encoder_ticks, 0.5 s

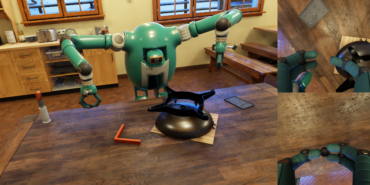R joints 49 99 -50 112 90 -70 127, 385 -447 77, -1 -3 -100, -12 -99 3, 11, tips 0 -15 129, 12 14 130, -12 14 130. L joints 114 88 -88 113 -73 85 18, 440 299 243, -1 0 -100, 87 -50 -1, 25, tips 0 22 129, 12 -21 131, -12 -20 131. Torso joints 442. Base. Camera 1452 -291 614, -91 11 -41, 15 99 -8
2609,3178,1485,3324,3077,1256,3491,11,0,-15,129,12,14,130,-12,14,130,3349,3051,1049,3331,1217,3018,2250,25,0,22,129,12,-21,131,-12,-20,131,442,0,0,2048

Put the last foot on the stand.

2785,3017,1497,3294,3048,1069,3547,0,0,-12,127,12,11,129,-12,11,129,3355,3054,1052,3333,1218,3023,2251,25,0,21,129,12,-20,131,-12,-20,130,440,0,0,2048
